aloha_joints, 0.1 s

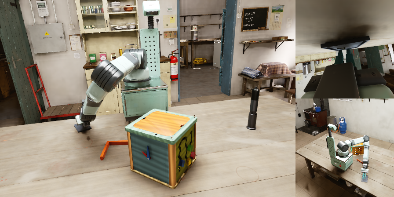R joints 20 87 -42 125 -39 6 -19, -35 -380 26, -77 -32 -55, 39 -92 -1, 13. Camera 1130 -139 536, -94 14 -33, 16 98 -6
[0.347, 1.520, -0.729, 2.181, -0.686, 0.107, -0.336, 0.14]

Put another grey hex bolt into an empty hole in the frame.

[0.347, 1.524, -0.727, 2.177, -0.685, 0.107, -0.335, 0.14]
